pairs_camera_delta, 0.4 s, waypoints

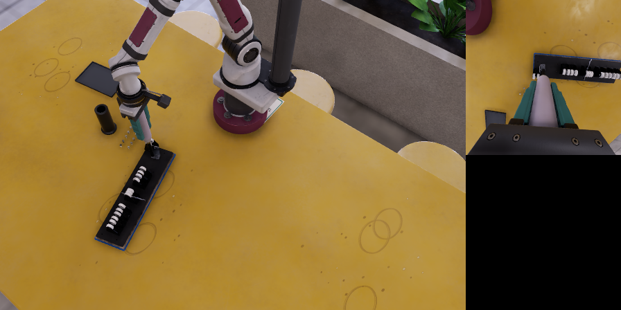R -237 -66 1168, 0 52 86, -37 80 -48, 29. Camera 1875, 0 -52 -85

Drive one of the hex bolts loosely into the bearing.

position x=+0 y=+2 z=+4 rotation rx=+0.2 ry=+0.0 rz=+0.0 grip=-29
